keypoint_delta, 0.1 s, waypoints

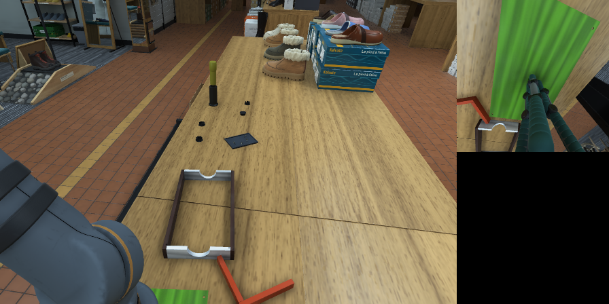R -124 536 154, 0 100 0, -52 0 -86, 9. Base. Camera 610, 1 57 82, 100 -2 0

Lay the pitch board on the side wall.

R500499500496500492506500508 B500551500
